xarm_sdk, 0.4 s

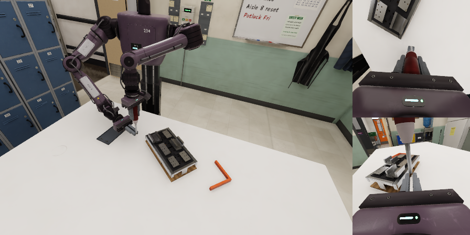R 482 31 104, 49 85 -16, 87 -50 0, 7. L 487 41 233, 0 0 -100, 89 -46 0, 33. Base. Camera 1137 272 753, -79 -2 -61, -9 99 9
right.set_servo_cartesian([481.9, 30.9, 103.9, -179.6, -80.6, 59.6])
right.set_gripper_position(57)
left.set_servo_cartesian([487.2, 41.0, 233.3, -179.9, -0.3, 62.9])
left.set_gripper_position(255)
base.move(0.0, 0.0, 0.0)

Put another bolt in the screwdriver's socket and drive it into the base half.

right.set_servo_cartesian([470.9, -10.2, 99.4, -198.9, -70.7, 80.4])
right.set_gripper_position(67)
left.set_servo_cartesian([480.5, 49.8, 247.6, -179.9, -0.3, 59.4])
left.set_gripper_position(181)
base.move(-0.1, -0.2, 0.0)
